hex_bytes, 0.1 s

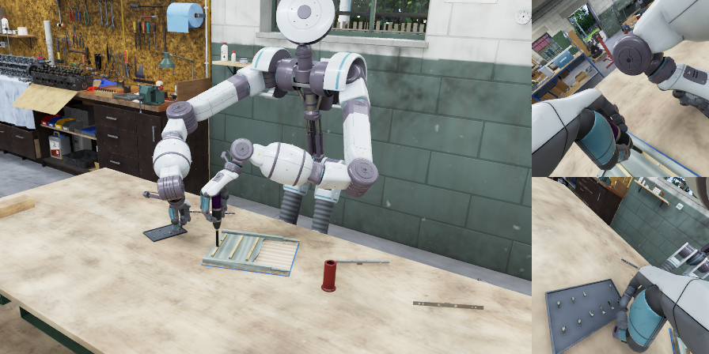R -318 829 1713, 0 100 0, 23 0 97, 0, tips 24 43 133, 27 73 135, 8 55 93. L -162 697 1565, 4 100 1, 72 -3 69, 23, tips 21 -30 152, 33 -73 154, 8 -74 154. Base. Camera 1608, 1 33 94, 100 -3 0

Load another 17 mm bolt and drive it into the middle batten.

800800800800800800FF0800800800800800800800800800800800800800800800EDF800800800800800800800800800800800800
